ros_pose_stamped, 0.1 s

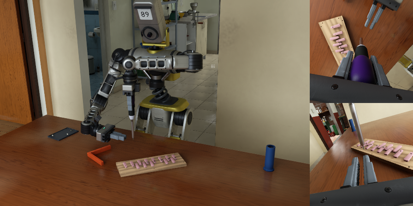R 452 16 90, -8 99 -12, 100 8 -4, 10. L 456 74 263, 0 0 -100, -96 -26 0, 34. Base. Camera 1817 891 829, -84 -43 -33, -45 89 -2
right_pose: {position: {x: 0.4518, y: 0.0158, z: 0.0896}, orientation: {x: -0.516, y: -0.541, z: -0.440, w: 0.497}}
right_gripper: {position: 0.0098}
left_pose: {position: {x: 0.4560, y: 0.0742, z: 0.2630}, orientation: {x: 0.795, y: -0.607, z: -0.001, w: 0.002}}
left_gripper: {position: 0.0342}
base: {forward: 0.0000, left: 0.0000, turn_left: 0.000}

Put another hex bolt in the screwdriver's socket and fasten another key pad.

right_pose: {position: {x: 0.4453, y: -0.0345, z: 0.0861}, orientation: {x: -0.587, y: -0.550, z: -0.368, w: 0.467}}
right_gripper: {position: 0.0128}
left_pose: {position: {x: 0.4792, y: 0.1031, z: 0.2505}, orientation: {x: 0.795, y: -0.606, z: 0.000, w: 0.002}}
left_gripper: {position: 0.0239}
base: {forward: -0.0002, left: 0.0000, turn_left: 0.000}
